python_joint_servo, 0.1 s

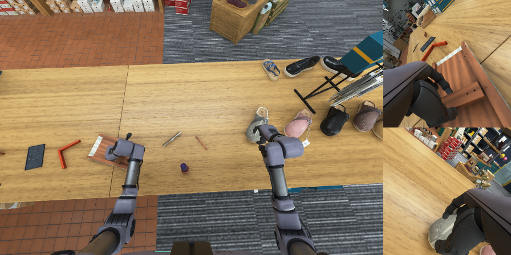R joints -8 21 117 16 -70 10, 440 -351 931, 0 1 -100, 100 0 0, 26, tips 15 18 124, 23 75 126, 5 44 74, -11 40 66, -27 38 59. L joints -2 7 84 -32 -84 89, 375 426 813, -6 2 -100, -7 -100 -2, 12, tips 15 -27 124, 22 -65 125, 5 -45 63, -12 -43 55, -28 -40 51. Torso joints 558. Base. Head 0 69. Camera 216 0 1645, 36 0 -93, 0 -100 0
right.servo_j([-0.141, 0.362, 2.036, 0.275, -1.230, 0.168])
right.gripper.move(0.026)
right.move_thumb(0.015, 0.018, 0.124)
right.move_index(0.023, 0.075, 0.126)
right.move_middle(0.005, 0.044, 0.074)
right.move_ring(-0.011, 0.040, 0.066)
right.move_little(-0.027, 0.038, 0.059)
left.servo_j([-0.035, 0.114, 1.474, -0.559, -1.470, 1.553])
left.gripper.move(0.012)
left.move_thumb(0.015, -0.027, 0.124)
left.move_index(0.022, -0.065, 0.125)
left.move_middle(0.005, -0.045, 0.063)
left.move_ring(-0.012, -0.043, 0.055)
left.move_little(-0.028, -0.040, 0.051)
torso.move(0.558)
base.move(0.000, 0.000, 0.000)
head.move(0.000, 1.200)

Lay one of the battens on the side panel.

right.move_thumb(0.015, 0.019, 0.124)
right.move_index(0.022, 0.075, 0.126)
left.servo_j([-0.033, 0.112, 1.454, -0.564, -1.456, 1.562])
left.gripper.move(0.000)
left.move_thumb(0.017, -0.039, 0.122)
left.move_index(0.021, -0.054, 0.122)
left.move_middle(0.005, -0.044, 0.063)
left.move_ring(-0.012, -0.044, 0.055)
left.move_little(-0.027, -0.039, 0.051)
